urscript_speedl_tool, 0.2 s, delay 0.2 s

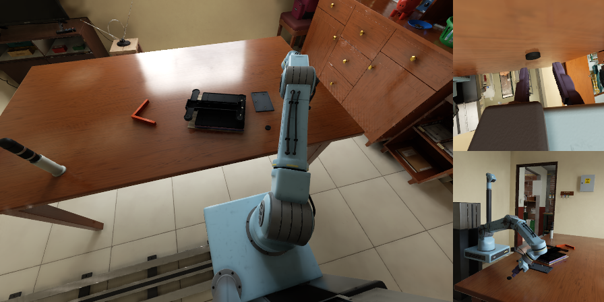R 400 585 675, 47 73 -50, 73 0 69, 36. Base. Camera 624, 0 84 54, 100 0 0

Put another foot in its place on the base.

speedl(in_tool([0.013, -0.008, 0.045, 0.01, -0.26, -0.02]), a=5)
rq_move(128)
set_base([0.000, 0.000, 0.00])
